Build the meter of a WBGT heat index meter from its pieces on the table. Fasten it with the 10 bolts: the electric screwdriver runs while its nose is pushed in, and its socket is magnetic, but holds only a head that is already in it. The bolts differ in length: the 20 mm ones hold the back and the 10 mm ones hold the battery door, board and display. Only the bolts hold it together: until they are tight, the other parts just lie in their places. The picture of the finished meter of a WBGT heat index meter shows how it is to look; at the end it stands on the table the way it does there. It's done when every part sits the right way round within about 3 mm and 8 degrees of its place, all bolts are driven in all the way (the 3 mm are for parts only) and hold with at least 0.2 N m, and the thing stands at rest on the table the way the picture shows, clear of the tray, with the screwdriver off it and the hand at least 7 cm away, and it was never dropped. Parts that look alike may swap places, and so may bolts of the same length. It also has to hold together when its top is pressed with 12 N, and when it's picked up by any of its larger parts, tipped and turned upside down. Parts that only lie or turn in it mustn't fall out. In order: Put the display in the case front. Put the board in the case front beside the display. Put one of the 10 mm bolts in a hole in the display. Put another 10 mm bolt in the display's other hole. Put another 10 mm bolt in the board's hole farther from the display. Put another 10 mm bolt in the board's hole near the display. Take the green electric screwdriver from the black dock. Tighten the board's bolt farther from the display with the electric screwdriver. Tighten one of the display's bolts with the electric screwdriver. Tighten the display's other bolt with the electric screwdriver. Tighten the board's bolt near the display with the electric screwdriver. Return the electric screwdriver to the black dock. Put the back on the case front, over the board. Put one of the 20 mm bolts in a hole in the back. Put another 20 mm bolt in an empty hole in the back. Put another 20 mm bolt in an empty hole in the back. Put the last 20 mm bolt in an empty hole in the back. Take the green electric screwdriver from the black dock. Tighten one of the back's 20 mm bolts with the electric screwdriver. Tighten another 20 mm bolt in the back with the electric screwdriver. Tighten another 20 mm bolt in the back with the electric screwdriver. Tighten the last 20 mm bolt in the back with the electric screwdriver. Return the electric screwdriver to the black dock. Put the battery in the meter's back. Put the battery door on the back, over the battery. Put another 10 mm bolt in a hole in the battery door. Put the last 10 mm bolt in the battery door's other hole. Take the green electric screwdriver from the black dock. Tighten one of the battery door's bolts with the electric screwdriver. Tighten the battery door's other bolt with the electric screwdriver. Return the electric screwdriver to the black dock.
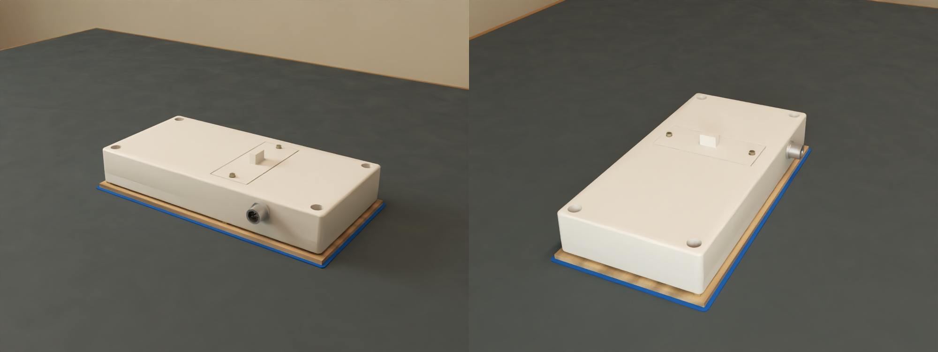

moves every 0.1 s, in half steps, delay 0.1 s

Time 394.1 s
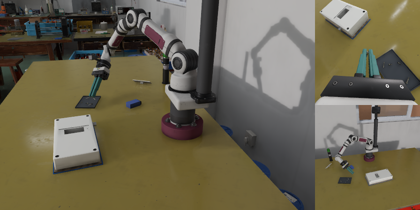C524 R424621530475568431417521551006

R527540419455454546500
R525542428458458543500
R517532448469470531500
R510518468482482519500
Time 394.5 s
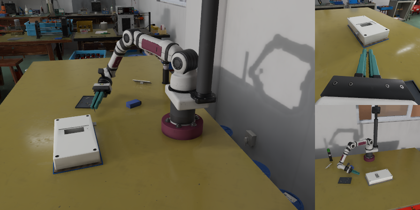C524 R429627515484539409402505520006

R505508488493492507500
hold
R500502500500500500500
hold
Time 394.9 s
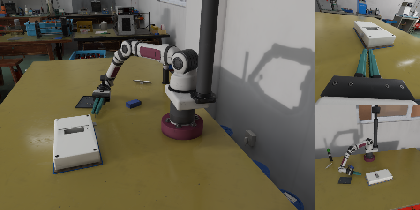C524 R432630510491526404400495508006

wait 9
R500502500
R500506500
R501510499
R501510499
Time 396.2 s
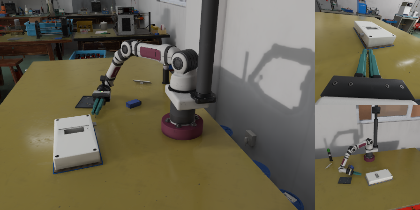C524 R432631510491526404400495508006

R501508499
hold
R501504499
hold
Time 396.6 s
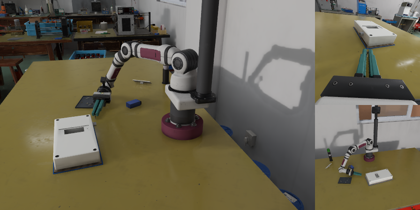C524 R432632509491525404400495508006

hold
hold
hold
R501504499500498500516
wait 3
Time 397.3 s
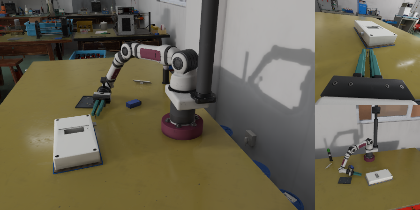C524 R432632509492525404400495507017

hold
hold
R500500500503500500500
R499500501508500500500
R500498503518500498500
